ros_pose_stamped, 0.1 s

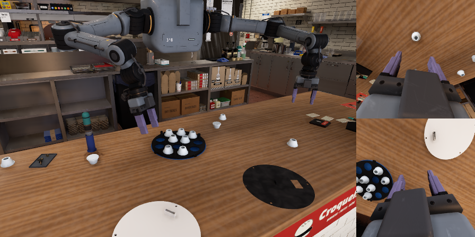R 465 -344 256, 26 15 -95, 58 -82 2, 62. L 538 461 259, 1 0 -100, -78 -62 -1, 72. Base. Camera 1168 -594 597, -82 43 -38, 47 88 0
right_pose: {position: {x: 0.4654, y: -0.3443, z: 0.2561}, orientation: {x: -0.941, y: -0.301, z: -0.148, w: 0.035}}
right_gripper: {position: 0.0616}
left_pose: {position: {x: 0.5377, y: 0.4610, z: 0.2594}, orientation: {x: -0.901, y: 0.434, z: -0.003, w: 0.002}}
left_gripper: {position: 0.0716}
base: {forward: 0.0000, left: 0.0000, turn_left: 0.000}

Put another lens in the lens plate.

right_pose: {position: {x: 0.4978, y: -0.3732, z: 0.2838}, orientation: {x: -0.947, y: -0.266, z: -0.176, w: 0.041}}
left_pose: {position: {x: 0.5377, y: 0.4609, z: 0.2594}, orientation: {x: -0.901, y: 0.434, z: -0.003, w: 0.002}}
base: {forward: -0.0001, left: -0.0001, turn_left: 0.000}
